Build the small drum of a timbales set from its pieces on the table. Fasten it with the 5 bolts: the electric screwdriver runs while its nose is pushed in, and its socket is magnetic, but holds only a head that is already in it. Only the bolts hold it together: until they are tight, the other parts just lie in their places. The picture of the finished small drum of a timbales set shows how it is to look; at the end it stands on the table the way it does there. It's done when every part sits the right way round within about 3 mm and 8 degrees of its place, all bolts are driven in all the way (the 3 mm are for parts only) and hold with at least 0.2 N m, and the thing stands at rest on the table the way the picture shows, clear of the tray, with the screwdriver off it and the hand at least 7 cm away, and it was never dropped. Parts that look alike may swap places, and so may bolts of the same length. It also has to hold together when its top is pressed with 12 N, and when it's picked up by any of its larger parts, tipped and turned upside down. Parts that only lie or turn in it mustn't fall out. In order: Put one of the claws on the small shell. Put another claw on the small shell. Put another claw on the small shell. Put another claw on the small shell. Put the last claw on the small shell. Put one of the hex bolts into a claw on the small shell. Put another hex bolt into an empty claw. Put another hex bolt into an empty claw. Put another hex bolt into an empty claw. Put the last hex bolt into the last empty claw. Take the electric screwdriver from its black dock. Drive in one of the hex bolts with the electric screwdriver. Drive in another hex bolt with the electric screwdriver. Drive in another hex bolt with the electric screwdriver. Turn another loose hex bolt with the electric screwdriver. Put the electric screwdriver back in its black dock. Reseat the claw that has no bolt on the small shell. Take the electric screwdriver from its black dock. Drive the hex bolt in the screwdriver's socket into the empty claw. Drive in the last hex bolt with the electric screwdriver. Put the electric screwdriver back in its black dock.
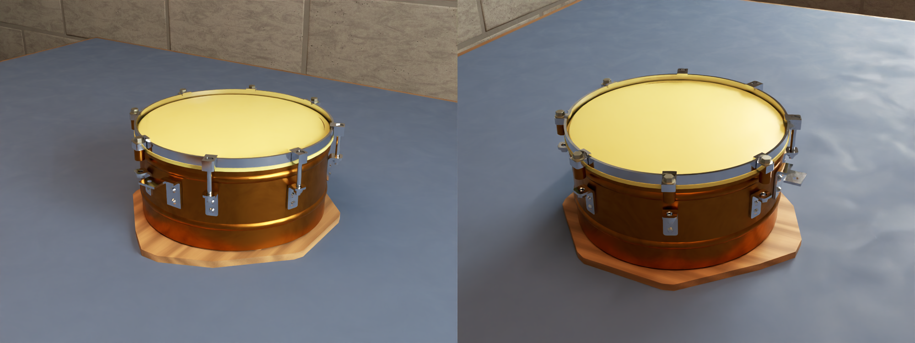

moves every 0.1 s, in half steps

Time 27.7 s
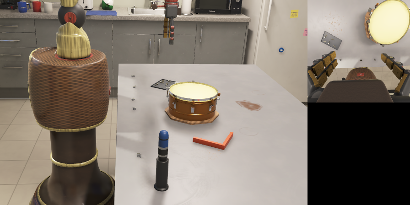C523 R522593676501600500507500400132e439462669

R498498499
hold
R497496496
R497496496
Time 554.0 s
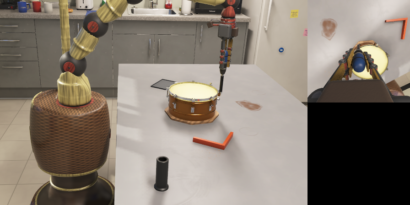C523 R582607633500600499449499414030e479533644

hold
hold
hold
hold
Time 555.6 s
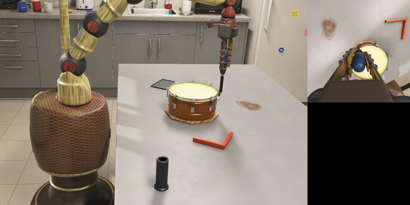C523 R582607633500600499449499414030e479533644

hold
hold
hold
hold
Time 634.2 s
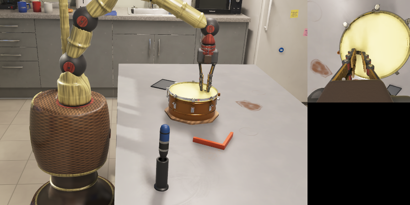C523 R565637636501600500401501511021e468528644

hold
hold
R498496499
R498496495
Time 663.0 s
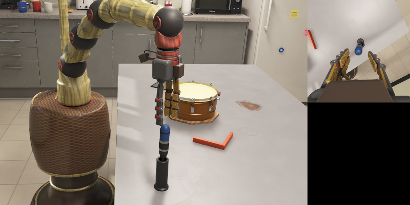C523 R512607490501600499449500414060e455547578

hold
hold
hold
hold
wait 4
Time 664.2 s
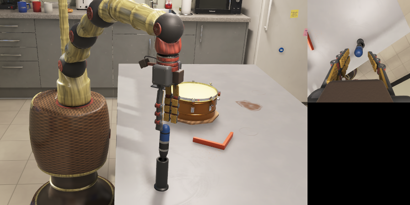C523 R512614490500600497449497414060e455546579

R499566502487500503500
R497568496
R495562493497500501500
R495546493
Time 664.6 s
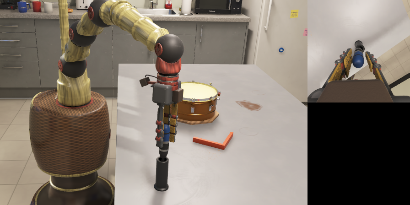C523 R512628489498600493449493414044e455546581

R496528498
R498510504
R498500504
hold
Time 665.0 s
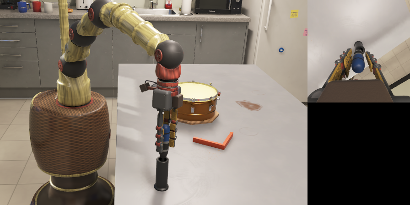C523 R512631489499600492449493414044e455547580

hold
hold
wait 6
R497496501500500500460
R497496501500500500460
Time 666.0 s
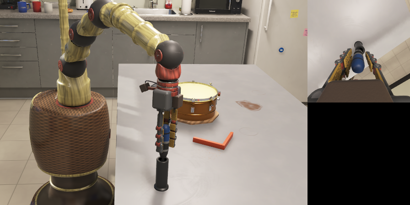C523 R512631489499600493449493414044e456547580

R496496503500500500460
R498496504
R498496504498500499465
hold
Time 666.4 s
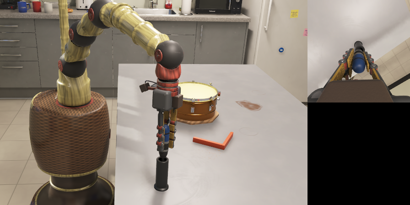C523 R512631489498600492449493414030e455547580

hold
hold
hold
hold
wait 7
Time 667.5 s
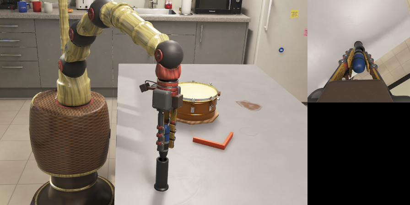C523 R512631489498600492449492414030e455547580

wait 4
R497496501
R496490498503498499500
R495484497505498498500
R494478495506500496500
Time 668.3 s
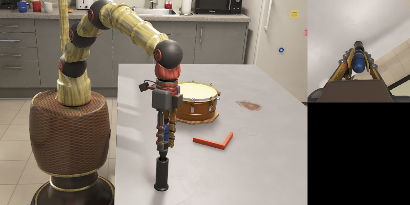C523 R511630488499600495449495414030e455548579

R494476495506500496500
R496480496505500498500
R495486497504500500500
R496472498503500499500
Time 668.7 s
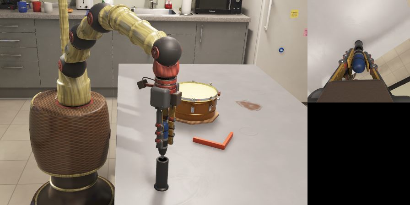C523 R511627487500600499449499414030e455550576

R499448497
R499420502
R498404508
R501398512
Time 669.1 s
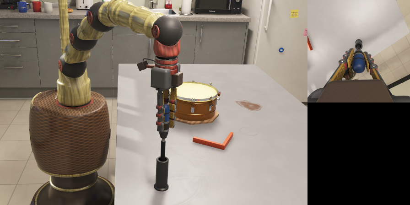C523 R511610487501600499450500414030e455549576

R506404519
R520428544
R536458576
R544474596
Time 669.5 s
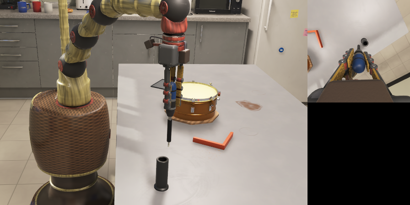C523 R517598498501600499449499414030e456544582

R542474599
R542476595
R544482591
R546484590
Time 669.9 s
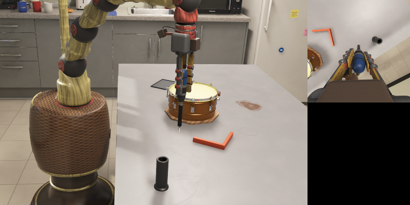C523 R527594519501600499449499414030e457534595

R547482593
R546484595
R548490596
R548492596
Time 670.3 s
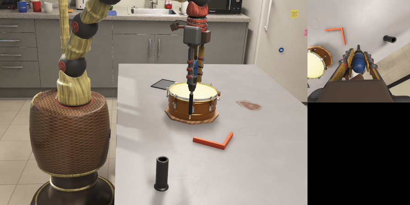C523 R538593539501600499449499414030e458529606

R548490596
R545488598
R541492601
R539494600
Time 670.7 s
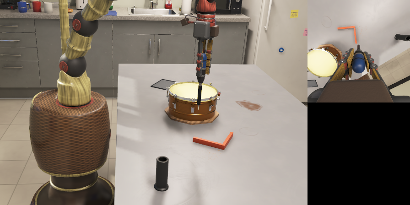C523 R548592561501600499449499414030e460526616

R542496595
R548496591
R553496591
R552496593
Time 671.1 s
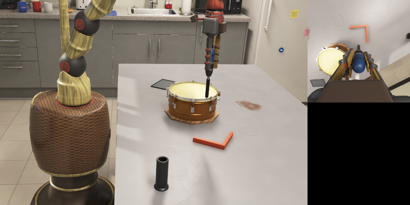C523 R559592581500600499449500414030e463526624

R545498597
R543498598
R545498597
R549500598
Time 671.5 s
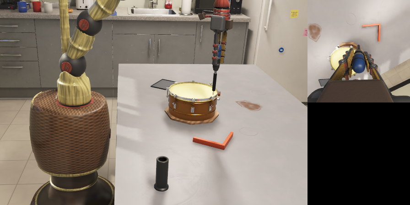C523 R569593602500600499449500414030e469527631

R547502602
R545504598
R541506592
R536510581
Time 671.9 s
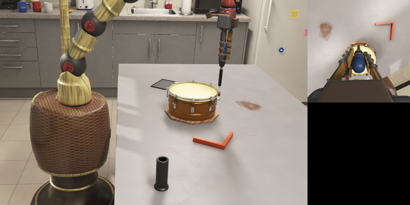C523 R579595622500600499449500414030e476531638

R531514567
R521516547
R511518523
R501512507
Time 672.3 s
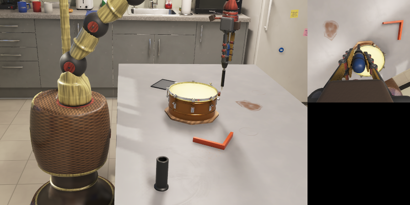C523 R583600631501600500449500414030e480534642

hold
hold
hold
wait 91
R490500502
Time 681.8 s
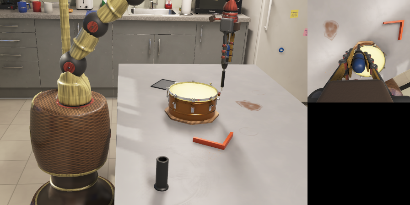C523 R583600631501600500449500414030e480534642

R482504504
R484502505
hold
hold
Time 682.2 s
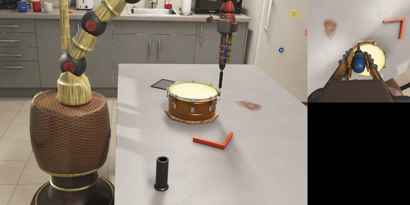C523 R581601632501600500449500414030e477532643

hold
hold
R496496500500502500500
R498502499
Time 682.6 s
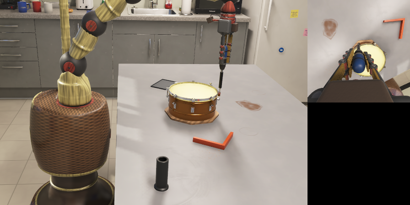C523 R581601632501600500449500414030e477532643

R498508499500500500500
R498506499
hold
hold
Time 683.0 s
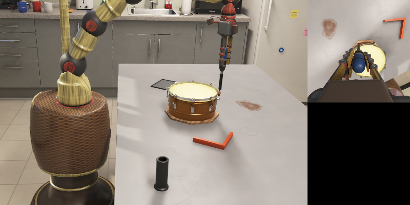C523 R581603631500600500449500414030e478532643

hold
hold
hold
hold
